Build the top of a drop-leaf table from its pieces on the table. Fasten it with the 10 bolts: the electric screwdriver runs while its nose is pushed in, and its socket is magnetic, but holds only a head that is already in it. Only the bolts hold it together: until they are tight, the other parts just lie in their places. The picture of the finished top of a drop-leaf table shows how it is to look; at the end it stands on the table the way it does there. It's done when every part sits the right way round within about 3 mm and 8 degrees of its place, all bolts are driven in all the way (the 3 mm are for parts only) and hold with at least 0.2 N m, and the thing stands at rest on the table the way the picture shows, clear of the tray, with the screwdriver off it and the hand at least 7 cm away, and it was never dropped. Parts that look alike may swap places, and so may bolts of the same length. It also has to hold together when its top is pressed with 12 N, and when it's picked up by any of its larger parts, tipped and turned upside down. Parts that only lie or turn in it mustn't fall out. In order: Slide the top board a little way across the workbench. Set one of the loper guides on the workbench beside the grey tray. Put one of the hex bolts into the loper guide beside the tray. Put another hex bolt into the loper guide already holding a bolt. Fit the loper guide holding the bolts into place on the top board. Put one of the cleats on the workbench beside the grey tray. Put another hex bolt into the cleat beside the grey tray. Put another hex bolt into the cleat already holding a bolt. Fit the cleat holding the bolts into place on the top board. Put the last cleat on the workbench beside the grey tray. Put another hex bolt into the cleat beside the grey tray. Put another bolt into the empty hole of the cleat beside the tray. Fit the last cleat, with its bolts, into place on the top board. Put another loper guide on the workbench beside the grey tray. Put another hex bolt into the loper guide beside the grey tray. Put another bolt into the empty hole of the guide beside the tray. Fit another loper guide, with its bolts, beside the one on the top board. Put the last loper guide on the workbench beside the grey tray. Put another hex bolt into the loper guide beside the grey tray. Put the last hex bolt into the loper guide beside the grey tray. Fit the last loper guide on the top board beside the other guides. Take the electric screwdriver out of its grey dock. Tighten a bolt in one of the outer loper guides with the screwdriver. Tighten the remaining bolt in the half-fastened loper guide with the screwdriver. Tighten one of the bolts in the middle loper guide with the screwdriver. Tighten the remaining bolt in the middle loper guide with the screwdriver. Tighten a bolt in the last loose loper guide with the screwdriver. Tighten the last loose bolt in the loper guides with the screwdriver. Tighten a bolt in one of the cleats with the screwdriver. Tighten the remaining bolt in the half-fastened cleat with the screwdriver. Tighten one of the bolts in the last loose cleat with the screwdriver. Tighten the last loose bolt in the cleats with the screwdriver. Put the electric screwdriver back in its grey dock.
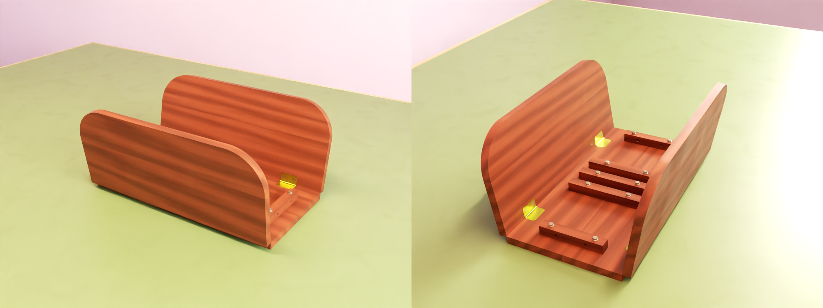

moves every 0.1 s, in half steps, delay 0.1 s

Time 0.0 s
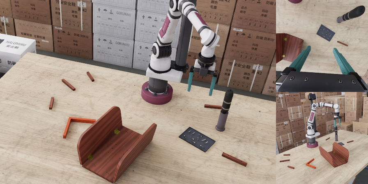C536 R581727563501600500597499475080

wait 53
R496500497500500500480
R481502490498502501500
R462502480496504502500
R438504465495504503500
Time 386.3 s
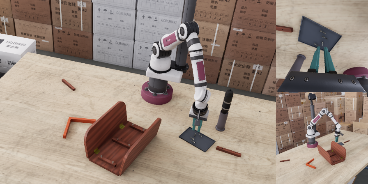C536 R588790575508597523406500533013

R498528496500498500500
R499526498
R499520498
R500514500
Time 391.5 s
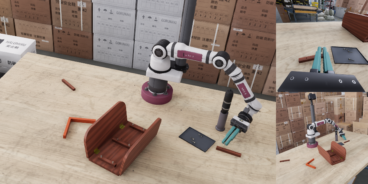C536 R616788551436534431426498568006

hold
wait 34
R498502501
R498506501
R496510502
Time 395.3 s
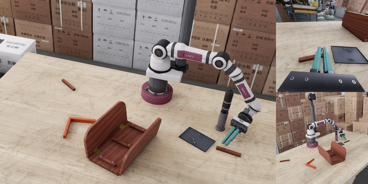C536 R616788551436534431427498568006

R496512502501500502500
R499512503
R501510502
R500508500
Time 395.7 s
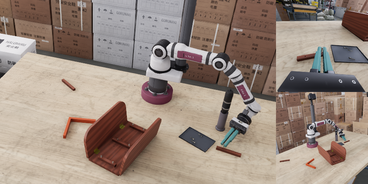C536 R616790551435534432427497568006

R500506500
hold
R501502502
R498502501
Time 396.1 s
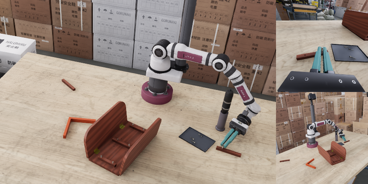C536 R616792552435534432427497568006

hold
R497502499
hold
R499502498
R501502497
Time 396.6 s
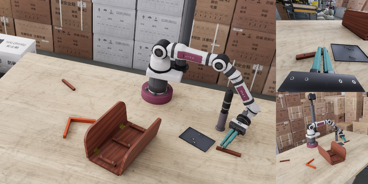C536 R615792552435534431427497568006

hold
R502502499
R503502501
hold
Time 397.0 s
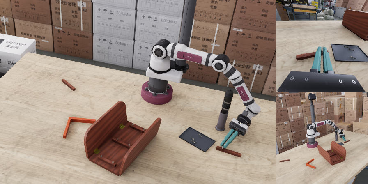C536 R616792551435533431427497568006

R501502502
R499504503
R498506501
R500500500500500500500
R500496500500500500500
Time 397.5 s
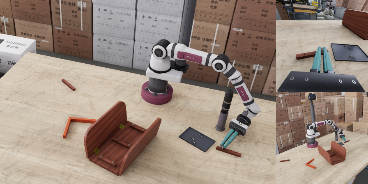C536 R616793552435534431427497568006

R500496500
hold
hold
hold
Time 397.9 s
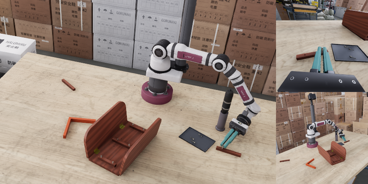C536 R616792552435534431427497568006

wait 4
R500502500502502499500
R500504500
hold
R499502498
hold
